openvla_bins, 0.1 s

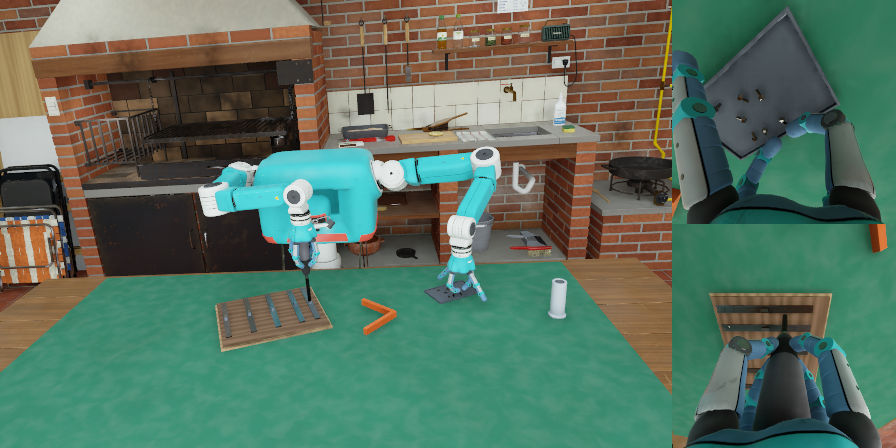R -91 113 1523, 7 93 35, -48 34 -81, 22, tips 0 -17 123, 17 0 123, 0 19 122, -18 0 123. L 394 211 1613, 7 94 33, 85 -23 47, 12, tips 0 12 111, 96 0 108, 0 -12 111, -96 0 109. Base. Camera 1543, -7 -94 -33

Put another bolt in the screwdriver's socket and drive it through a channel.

130 131 129 128 128 128 15 128 128 128 128 128 128 128 128 128 128 128 128 128 128 128 128 128 128 24 128 128 128 128 128 128 128 128 128 128 128 128 128 128 128
